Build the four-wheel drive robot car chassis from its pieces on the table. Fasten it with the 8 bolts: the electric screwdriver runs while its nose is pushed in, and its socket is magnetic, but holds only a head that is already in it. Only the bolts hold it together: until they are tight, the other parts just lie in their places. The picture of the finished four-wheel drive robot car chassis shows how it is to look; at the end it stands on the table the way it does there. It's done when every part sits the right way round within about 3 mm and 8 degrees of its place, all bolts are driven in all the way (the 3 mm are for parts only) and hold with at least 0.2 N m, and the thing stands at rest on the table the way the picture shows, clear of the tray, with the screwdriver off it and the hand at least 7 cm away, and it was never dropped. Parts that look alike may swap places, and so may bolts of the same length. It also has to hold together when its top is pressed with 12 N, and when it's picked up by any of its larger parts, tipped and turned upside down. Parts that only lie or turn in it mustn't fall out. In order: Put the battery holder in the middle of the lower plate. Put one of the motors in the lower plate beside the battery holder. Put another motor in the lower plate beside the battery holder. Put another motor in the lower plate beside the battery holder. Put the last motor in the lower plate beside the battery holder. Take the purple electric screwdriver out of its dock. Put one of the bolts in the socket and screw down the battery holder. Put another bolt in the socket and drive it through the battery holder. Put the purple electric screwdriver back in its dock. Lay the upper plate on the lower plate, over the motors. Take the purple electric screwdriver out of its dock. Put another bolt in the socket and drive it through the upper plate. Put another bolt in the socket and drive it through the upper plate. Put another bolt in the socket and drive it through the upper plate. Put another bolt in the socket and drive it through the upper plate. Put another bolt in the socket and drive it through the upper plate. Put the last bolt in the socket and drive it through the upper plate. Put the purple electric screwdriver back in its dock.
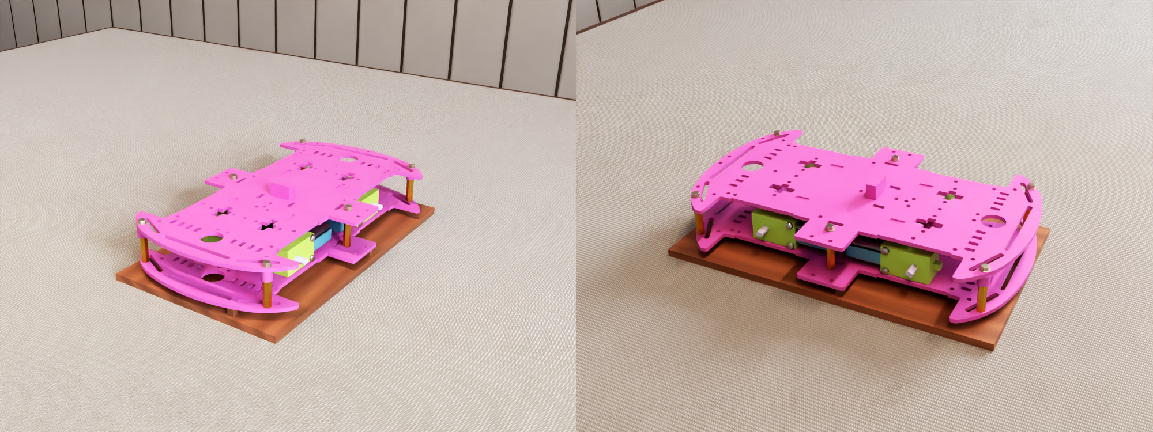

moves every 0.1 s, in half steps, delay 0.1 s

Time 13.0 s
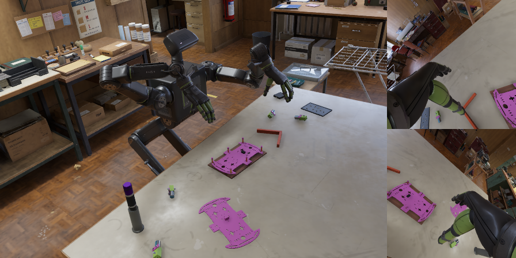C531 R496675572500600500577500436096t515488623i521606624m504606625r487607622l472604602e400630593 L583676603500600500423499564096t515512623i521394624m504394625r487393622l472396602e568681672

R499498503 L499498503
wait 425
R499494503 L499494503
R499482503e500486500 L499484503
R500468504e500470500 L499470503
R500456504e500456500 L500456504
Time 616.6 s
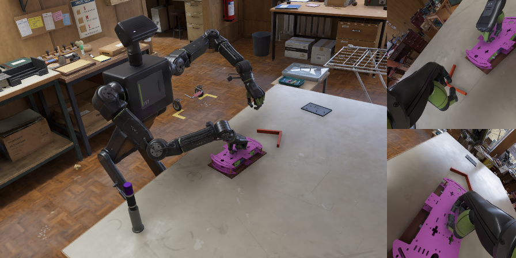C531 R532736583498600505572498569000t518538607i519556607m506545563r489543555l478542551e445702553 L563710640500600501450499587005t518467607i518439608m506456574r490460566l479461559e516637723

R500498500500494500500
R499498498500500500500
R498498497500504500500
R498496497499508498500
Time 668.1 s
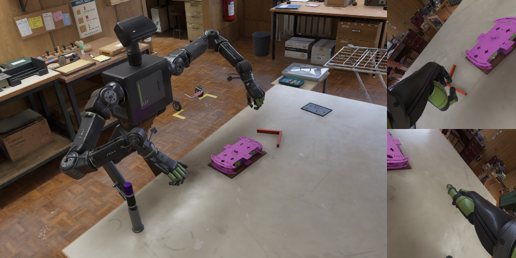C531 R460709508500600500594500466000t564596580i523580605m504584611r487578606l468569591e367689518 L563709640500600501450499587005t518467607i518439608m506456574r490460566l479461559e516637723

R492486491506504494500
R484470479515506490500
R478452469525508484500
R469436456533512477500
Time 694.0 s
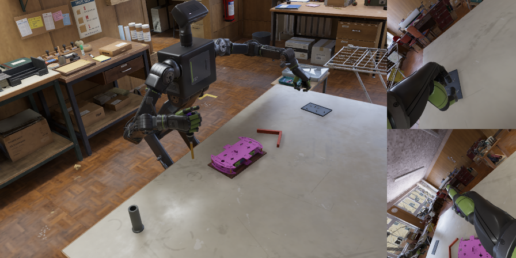C531 R494658550582498558558500418000t566595580i522549579m505547578r488545578l471550579e412705597 L642716689498600492419502558005t518467607i518439608m506456574r490460566l479461559e579673771

L579526478492448503500
L580528477492448503500
L584528475491446501500
L571534478493446500500
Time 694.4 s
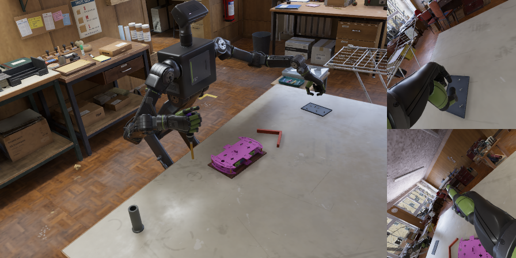C531 R494658549582498558558500418000t566595580i522549579m505547578r488545578l471550579e412705597 L659723683498599485403501522005t518467607i518439608m506456574r490460566l479461559e584687754

L551544484494450502500
L529550493494456502500
L509552499494466499500
L498550501497480499500
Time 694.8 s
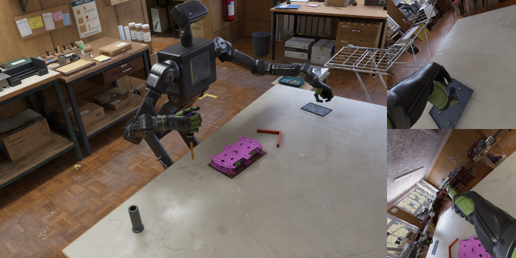C531 R494658549582498558558501418000t566595580i522549579m505547578r488545578l471550579e412705597 L669732679501598481400499490005t518467607i518439608m506456574r490460566l479461559e587693738

L498548501499492498500
L499538503
L499526503
L501512502
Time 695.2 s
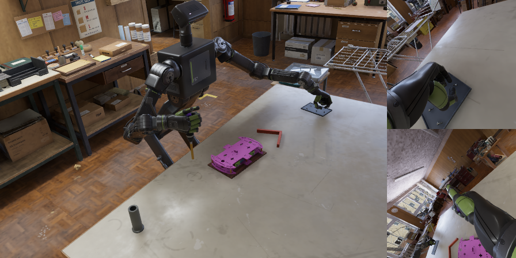C531 R494658549582498558558500418000t566595580i522549579m505547578r488545578l471550579e412705597 L669743679504598479402500481005t518467607i518439608m506456574r490460566l479461559e584697735

hold
L498498501
hold
hold
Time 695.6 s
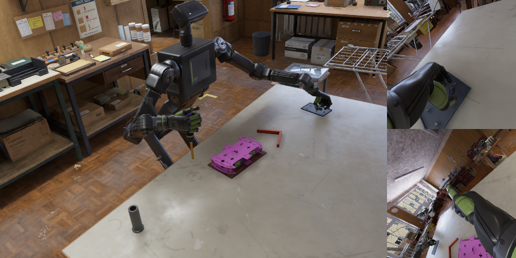C531 R494658549582498558558500418000t566595580i522549579m505547578r488545578l471550579e412705597 L669744679504598479402500481005t518467607i518439608m506456574r490460566l479461559e584698735

hold
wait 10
L499498503500498500500
L506504501500490500500
L512510500500482500500
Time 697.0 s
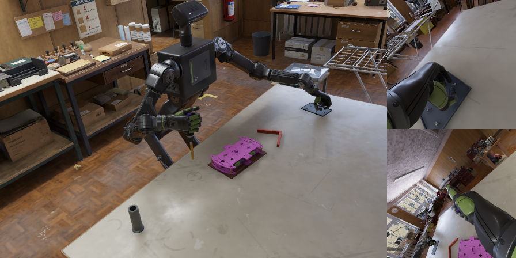C531 R494658549582498558558500418000t566595580i522549579m505547578r488545578l471550579e412705597 L669744679504598480402500479005t518467607i518439608m506456574r490460566l479461559e584698735

L509514499500478500500
Rl500499499 L503514501500476500500
L499514503500484500500
L498514504
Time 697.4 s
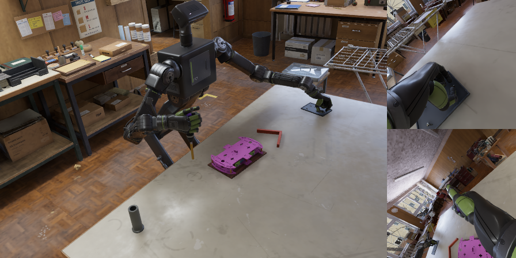C531 R494658549582498558558500418000t566595580i522549579m505547578r488545578l470550579e412705597 L671748679507598480407500464005t518467607i518439608m506456574r490460566l479461559e584699729

L498516504
L498518504
Lt499501501i500500501
L498516504501500502500
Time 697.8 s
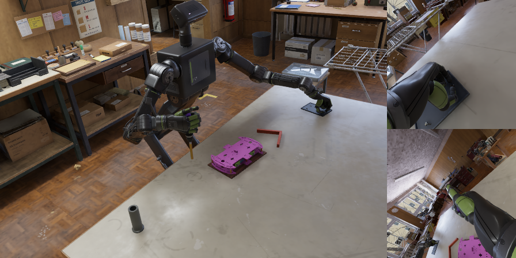C531 R493658549582497558558500418000t566595580i522549579m505547578r488545578l470550579e412705597 L671748679508598480407500463004t518467605i518439607m506456574r490460566l479461559e584699728

L498514504
L497512502t499501502
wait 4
Li499500501e483526480
Lt500500501
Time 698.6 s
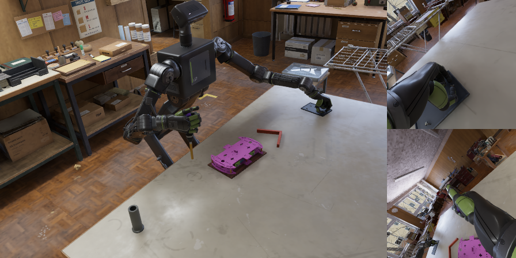C531 R494658549582498558558500418000t566595580i522549579m505547578r488545578l470550579e412705597 L671748679508598480407500463004t518467606i518439608m506456574r490460566l479461559e584699728

Lt500497499i500503499m500500499r500500498l500500499
L498512504t500495498i501505498m500500497r500500497l500500497
Lt500494498i501506498l501500497
Lm500500497r500500497
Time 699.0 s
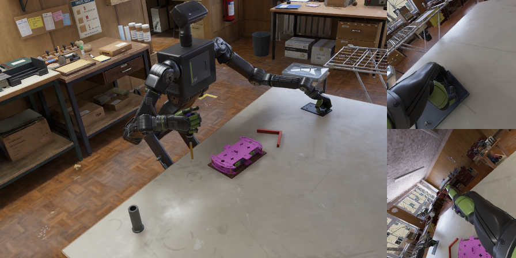C531 R494658549582498558558500418000t566595580i522549579m505547578r488545578l470550579e412705596 L671748679508598480407500463000t518463604i519442606m506456572r490460564l479461558e582702725

Lm500500497r500500497l501499497
Lt500498500i500501500m500500497
L497510502i500502500m500500497r500500497
Lt500498500m500500497r500500497l500500498
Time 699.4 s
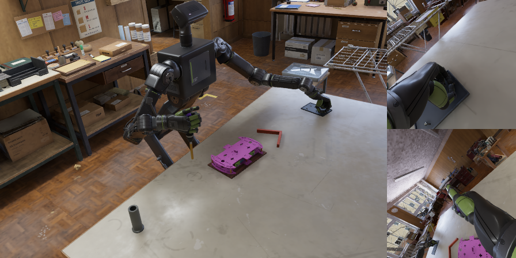C531 R494658549582498558558500418000t566595580i522549579m505547578r488545578l470550579e412705596 L671749679508598480407500463000t518460603i519445605m506456569r490460561l480460555e582702725

Lm500500497l500500498
Li500502500m500500497r500499497
Lt500498500i500503500m500500497l500499499
Lm500499498
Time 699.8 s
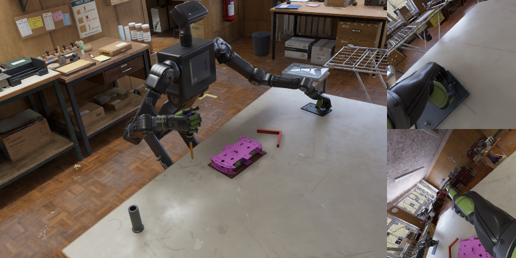C531 R494658549582498558558500418000t566595580i522549579m505547578r488545578l470550579e412706596 L671748679508598480407500463000t518459603i519445605m507456565r490460558l479460552e582702725

Lr500499499
Lt500497500m500499499l499499499
Lr500499499
hold
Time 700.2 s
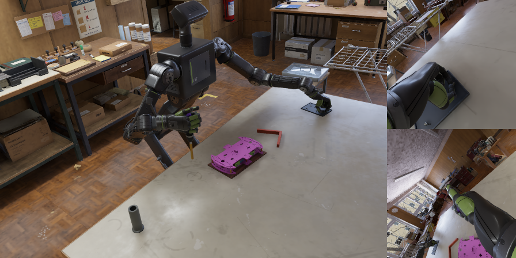C531 R494658549582498558558500418000t566595580i522549579m505547578r488545578l470550579e412706596 L671748679508598480407500463000t518459604i519446606m506455563r490458557l478459551e582702725

Lr499499499e482520476
Li500504499
L497508502t500497499r500499499
L498498501
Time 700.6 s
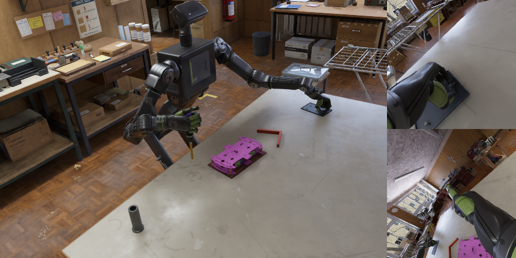C531 R494658549582498558558500418000t566595580i522549579m505547578r488545578l470550579e412705596 L671748679508598480407500463000t518459604i519446606m506455563r490458556l478459551e580705722

L497488502i501504499
L497476502t501496498i501504498
L498476504i501504498
hold
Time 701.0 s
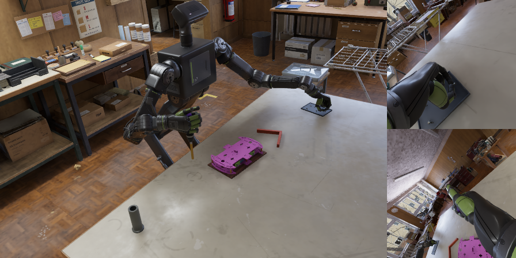C531 R494658549582498558558501418000t566595580i522549579m505547578r488545578l470550579e412705596 L671746679507598481407500463000t518459605i519446607m506455563r490457556l478459551e580704723

L498496501t500495498
hold
hold
Li501505497
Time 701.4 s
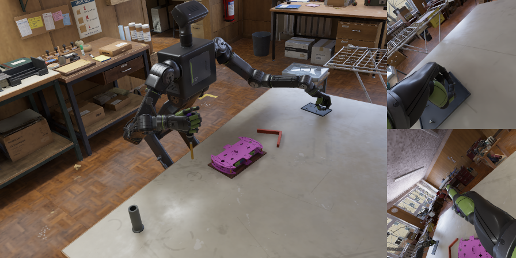C531 R494658549582498558558500418000t566595580i522549579m505547578r488545578l470550579e412705596 L670745679507598481407500463000t518459605i519446607m506455563r490457556l478459551e580704723

hold
hold
hold
hold
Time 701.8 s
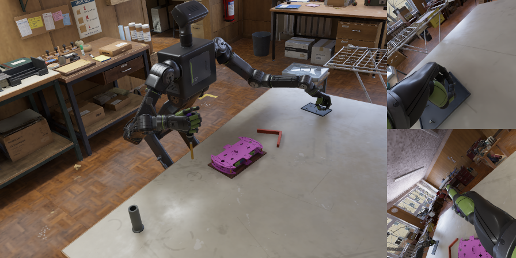C531 R494658549582498558558500418000t566595580i522549579m505547578r488545578l470550579e412705596 L670745679507598481407500463000t518459605i520446607m506455563r490457556l478459551e580704723

Lt501496498
hold
hold
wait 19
R506494506500500500500 L499490503497502499500
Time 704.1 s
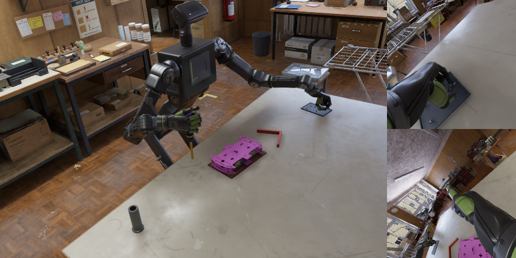C531 R494658549582498558558500418000t566595580i522549579m505547578r488545578l470550579e412705596 L670745679507598481407500463000t518459605i520446607m506455563r490457556l478459551e580704723

R514492510502502499500 L499480503496504500500
R529490515505502497500 L500462504494508502500
R547490518508504495500 L502444503487514501500
R566486522510506494500r500499497 L491430496481520503500
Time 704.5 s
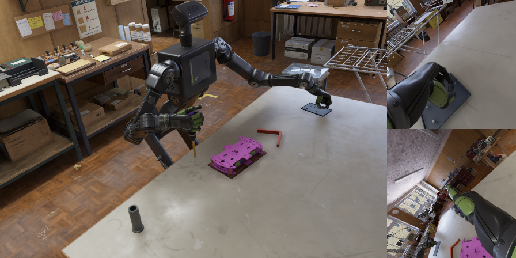C531 R497657551582495557557501418000t566595580i522549579m505547578r488545578l470550579e412706596 L670740679506597477406498466000t518459605i520446607m506455563r490457556l478459551e581704725

R579484528513508491500 L474426481476528503500
R589484531516510492500 L455442462474530504500
R592488534518510491500 L438470447474528504500
R594490535517508489500 L430488438474528504500
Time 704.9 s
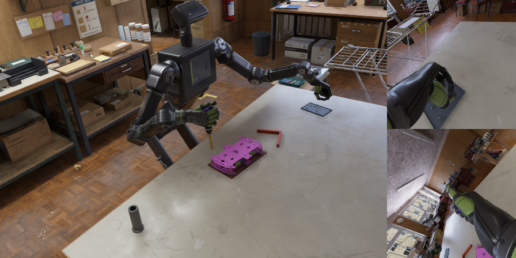C531 R515654556584484551553507415000t566595580i522549579m505547578r488545578l470550579e416707594 L665726674498592461401492485000t518459605i520446607m506455563r490457556l478459551e581703730

R592492536517508489500r500499497e555514482 L426494436476526503500
R594490535517510489500 L429496434476526503500
R596488536517510489500 L431498433477526505500
R596490539518510491500i500499496m500500496r500500496 L431500433477526505500e479520492
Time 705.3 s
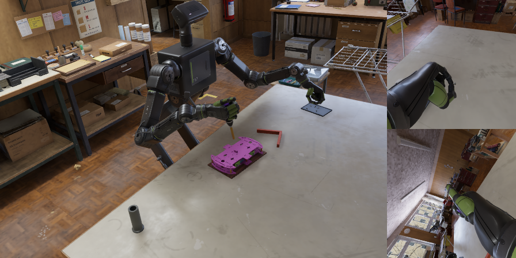C531 R536652563585470544549513414000t566595580i522548579m505547578r488545577l470550578e429710591 L649724659487584447401489507000t518459605i520446607m506455563r490457556l478459551e574709731

R590492540518510491500 L429500434476526503500
R590492540518510491500 L429496434476524503500
R589492538518510491500m500500496l501499499e622522572 L431492433477524505500
R587494540518508491500r500499497e597508559 L431492433479526504500
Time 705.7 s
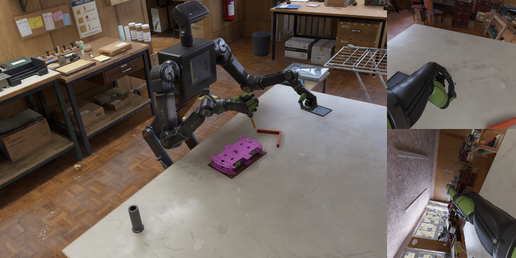C531 R557651570584458533545521413000t566595580i522548578m505546578r488544577l470549578e458721602 L633724644473573437405489528000t518459605i520446607m506455563r490457556l478459551e569714728

R583494542517508489500e583500552 L432492430478526502500
R573496537515508490500m500500496l500499499e568496547 L430494431478524502500
R563498531515508493500e556492543 L428494432476524503500
R546498523511506495500e541492531 L437496438479522504500
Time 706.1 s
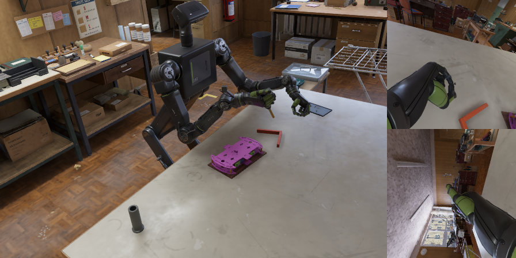C531 R575650578582448523542528414000t566595580i522548578m505546577r488544577l471549578e477721614 L618722628459561433412493547000t518459605i520446607m506455563r490457556l478459551e564718723

R527500513m500500496r500500497l500499499 L448498448483520504500t501496498
R512500504504500500500 L462498463488514500500
R503496501502500499500 L475496476493508500500
R498496501l500499499 L485496488496504500500
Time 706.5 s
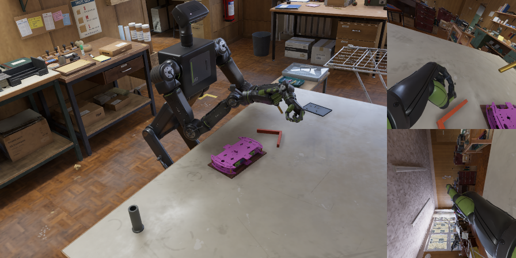C531 R583650581581445518540532414000t566595580i522548578m505546577r488544576l471548578e483720619 L606722617448552432420497559000t518459605i520446607m506455563r490457556l478459551e561719717

hold
hold
hold
Rl500499499
hold
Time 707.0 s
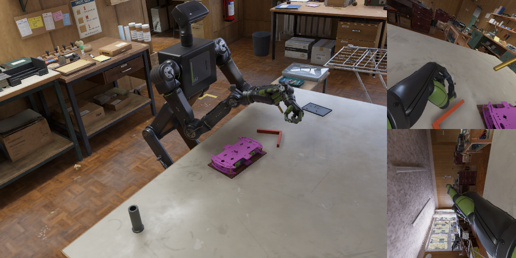C531 R583650581581444518540532414000t566595580i522547578m505546577r488544576l471547577e483720619 L604722615446550432421499561000t518459605i520446607m506455563r490457556l478459551e560720716

hold
hold
hold
Lt502496498
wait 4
